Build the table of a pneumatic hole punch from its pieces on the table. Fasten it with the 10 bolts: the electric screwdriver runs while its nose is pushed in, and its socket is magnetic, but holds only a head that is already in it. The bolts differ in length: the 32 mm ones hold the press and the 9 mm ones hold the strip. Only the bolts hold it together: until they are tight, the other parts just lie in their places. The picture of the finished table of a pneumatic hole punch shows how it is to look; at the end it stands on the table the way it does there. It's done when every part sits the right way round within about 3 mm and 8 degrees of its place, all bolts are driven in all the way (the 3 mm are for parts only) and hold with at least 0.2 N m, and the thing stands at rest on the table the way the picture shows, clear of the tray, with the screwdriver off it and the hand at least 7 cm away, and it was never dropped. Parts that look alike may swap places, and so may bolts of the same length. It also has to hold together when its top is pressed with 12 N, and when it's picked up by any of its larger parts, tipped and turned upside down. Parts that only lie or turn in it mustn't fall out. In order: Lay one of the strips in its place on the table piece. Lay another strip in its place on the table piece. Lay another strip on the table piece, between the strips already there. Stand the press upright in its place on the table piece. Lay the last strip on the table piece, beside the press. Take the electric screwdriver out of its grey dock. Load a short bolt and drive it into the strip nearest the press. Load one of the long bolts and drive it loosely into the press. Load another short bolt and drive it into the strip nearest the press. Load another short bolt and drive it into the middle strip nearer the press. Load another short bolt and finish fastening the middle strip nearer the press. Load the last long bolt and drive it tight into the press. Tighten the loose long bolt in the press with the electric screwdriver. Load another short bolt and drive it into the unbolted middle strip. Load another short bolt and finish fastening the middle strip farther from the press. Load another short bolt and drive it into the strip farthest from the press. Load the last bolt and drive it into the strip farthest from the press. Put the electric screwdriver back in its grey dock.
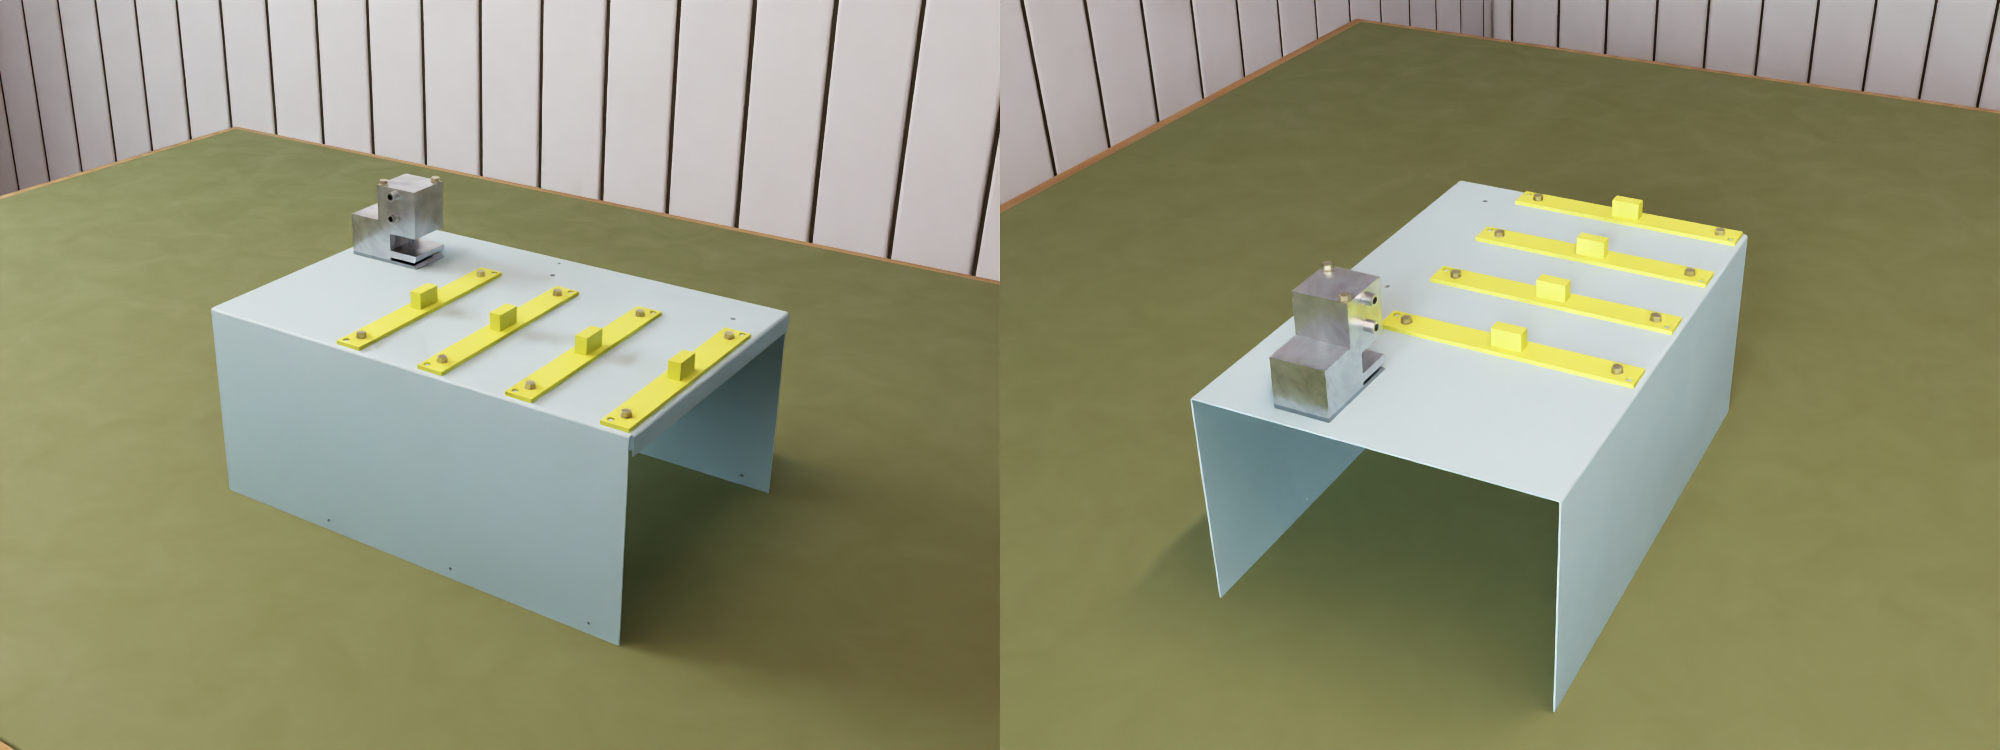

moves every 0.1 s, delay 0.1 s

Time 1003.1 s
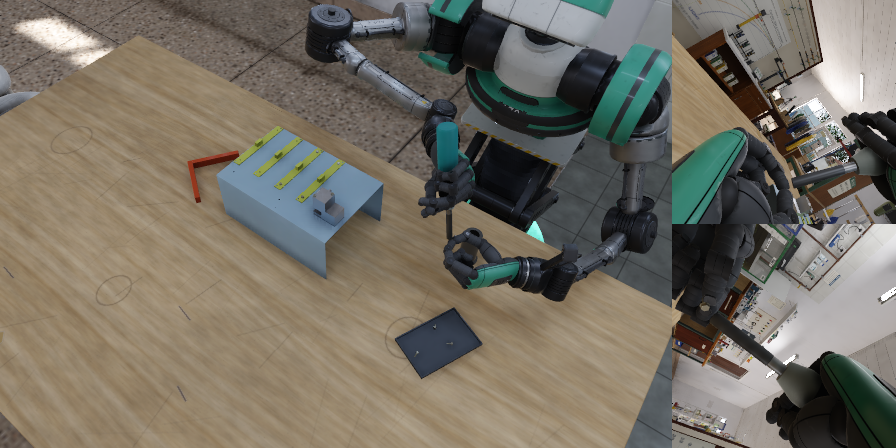C551 R538670395435501424575488435000t515552620i523544623m505536618r490539572l478537569e495664513 L550699402430479568569500572000t518462606i519448608m507456568r490459561l479460555e663741438

R508493490515506507500
R507494491514506506500
R505495493512505505500
R503495496508503503500
R502497498504501501500
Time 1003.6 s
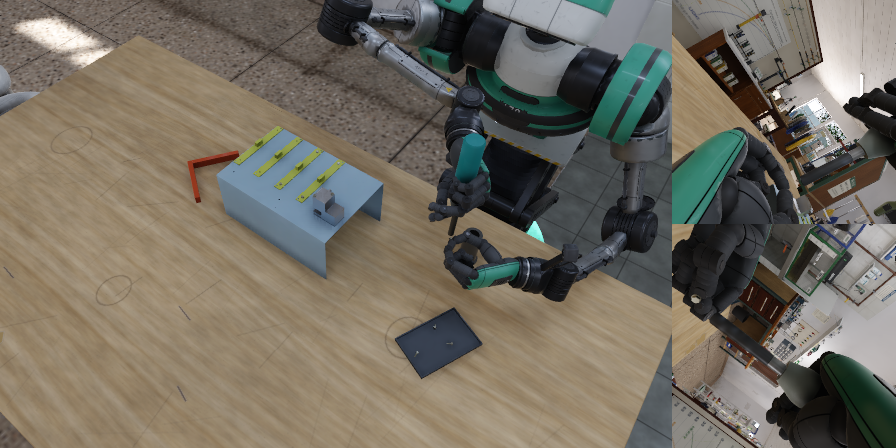C551 R540668390427510433568513428000t515552620i523544623m505536618r490539572l478537569e503649504 L551699402430479568569500572000t518462606i519448608m507456568r490459561l479460555e663740439

hold
R500499501
hold
hold
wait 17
Lt499498499
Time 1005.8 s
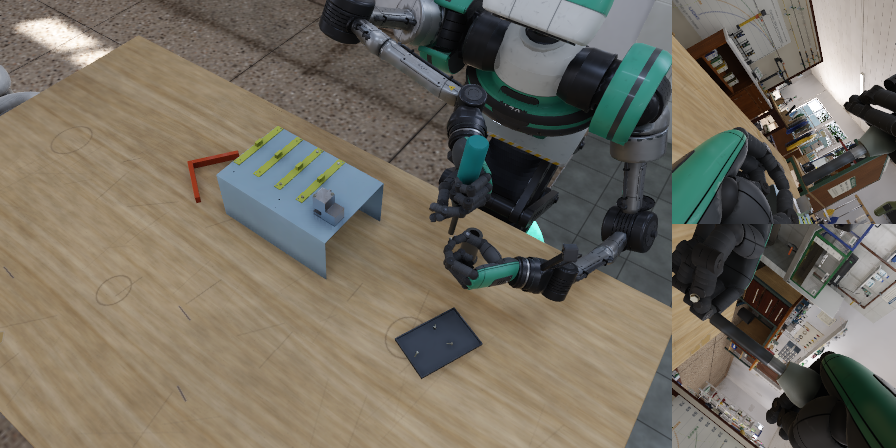C551 R541668390426510433568515428000t515552620i523544623m505536618r490539572l478537569e505647503 L550699402430479568569500572000t518462606i519448608m507456568r490459561l479460555e663740439

hold
hold
hold
hold
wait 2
Li501503498
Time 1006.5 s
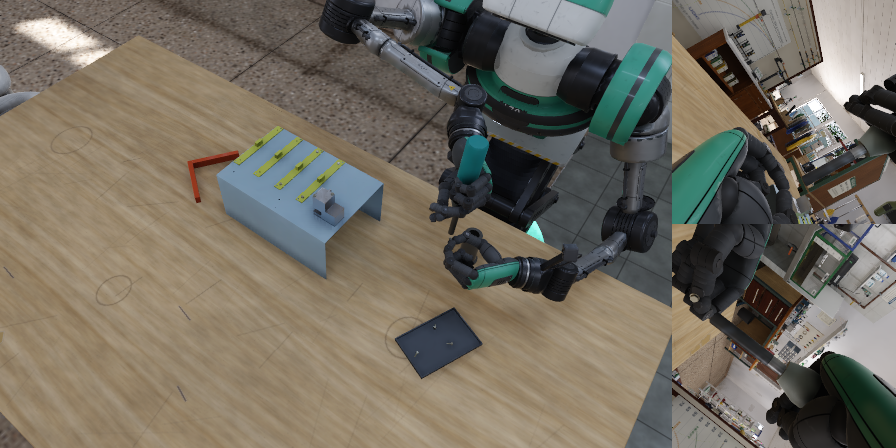C551 R541668390426510433568515428000t515552620i523544623m505536618r490539572l478537569e505647503 L550699402430479568569500572000t517462606i519448608m507456568r490459561l479460555e663740439

Lt501498499
hold
Lm500500501
hold
hold
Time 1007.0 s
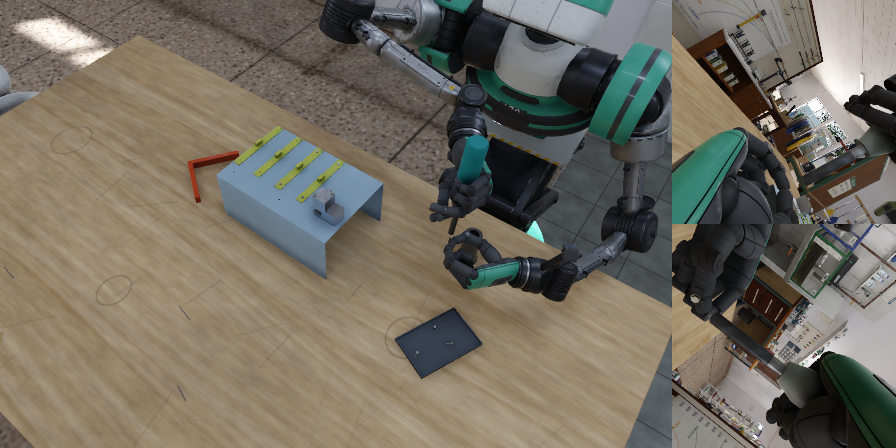C551 R541668390426510433568515428000t515552620i523544623m505536618r490539572l478537569e505647503 L550699402430479568569500572000t518462606i520449608m507456569r490459561l479460555e663740439

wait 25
L500501500499500499500t501497499
L501504499497500497500m500500499
L502509498494500493500r500500499l500499499
L504516497489500488500m500500498
L506522497485500484500
L509526497483501482500
